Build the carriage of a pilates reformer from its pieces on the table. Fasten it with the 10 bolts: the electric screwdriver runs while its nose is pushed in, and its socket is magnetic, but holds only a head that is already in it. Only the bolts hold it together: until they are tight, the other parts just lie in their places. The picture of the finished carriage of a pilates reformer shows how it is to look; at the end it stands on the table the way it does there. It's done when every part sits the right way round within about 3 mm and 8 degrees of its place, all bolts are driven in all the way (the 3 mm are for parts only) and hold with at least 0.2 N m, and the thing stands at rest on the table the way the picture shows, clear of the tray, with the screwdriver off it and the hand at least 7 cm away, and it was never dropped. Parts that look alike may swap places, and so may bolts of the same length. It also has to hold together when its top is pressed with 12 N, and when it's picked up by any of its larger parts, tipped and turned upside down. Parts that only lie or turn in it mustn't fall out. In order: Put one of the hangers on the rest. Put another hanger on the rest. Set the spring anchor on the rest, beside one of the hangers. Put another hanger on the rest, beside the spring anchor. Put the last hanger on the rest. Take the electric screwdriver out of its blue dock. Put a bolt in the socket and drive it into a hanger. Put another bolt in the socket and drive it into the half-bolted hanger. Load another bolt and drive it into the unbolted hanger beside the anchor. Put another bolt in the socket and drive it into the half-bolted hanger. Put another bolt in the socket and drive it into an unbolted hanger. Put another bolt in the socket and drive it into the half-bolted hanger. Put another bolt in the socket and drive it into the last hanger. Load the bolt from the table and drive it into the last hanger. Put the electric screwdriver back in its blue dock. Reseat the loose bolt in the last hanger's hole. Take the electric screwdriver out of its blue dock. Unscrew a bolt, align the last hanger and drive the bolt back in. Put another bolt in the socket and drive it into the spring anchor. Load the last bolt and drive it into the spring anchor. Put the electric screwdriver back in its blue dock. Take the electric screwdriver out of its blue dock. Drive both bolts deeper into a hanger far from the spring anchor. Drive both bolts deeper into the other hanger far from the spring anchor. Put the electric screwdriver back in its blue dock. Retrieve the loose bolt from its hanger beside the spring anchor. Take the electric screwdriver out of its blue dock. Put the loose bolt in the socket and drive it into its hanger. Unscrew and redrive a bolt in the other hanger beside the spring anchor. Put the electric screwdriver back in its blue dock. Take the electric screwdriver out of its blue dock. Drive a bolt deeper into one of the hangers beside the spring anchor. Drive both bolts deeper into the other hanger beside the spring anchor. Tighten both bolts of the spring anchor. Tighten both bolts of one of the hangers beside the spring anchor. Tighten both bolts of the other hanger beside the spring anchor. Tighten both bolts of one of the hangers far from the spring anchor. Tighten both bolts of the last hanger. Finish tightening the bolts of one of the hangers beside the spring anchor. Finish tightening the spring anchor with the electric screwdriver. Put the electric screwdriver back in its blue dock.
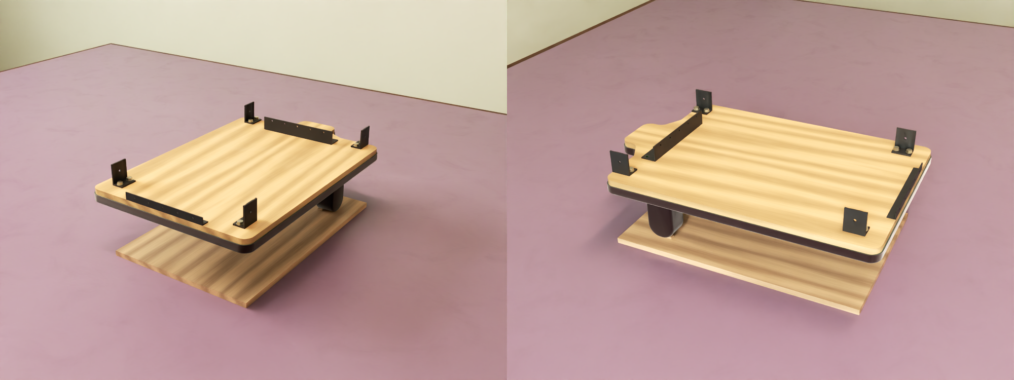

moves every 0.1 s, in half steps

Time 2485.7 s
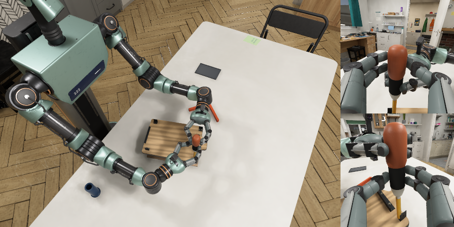C556 R516722356576500565565498424023t500480644i512520646m488519646e403720356 L518710358478498402402499522027t500522645i512478646m488478646e462719455

R497508500
L498508501
hold
hold
